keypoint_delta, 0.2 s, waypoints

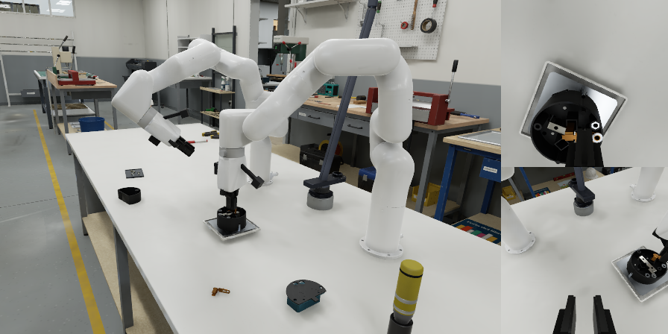R -212 312 1170, 76 64 13, 11 8 -99, 18. L -46 431 995, 0 100 0, -54 0 -84, 0. Camera 1305, 1 30 95, 100 -3 0

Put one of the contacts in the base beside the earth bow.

R500500499499501501499501501 L501506500498500500498500500
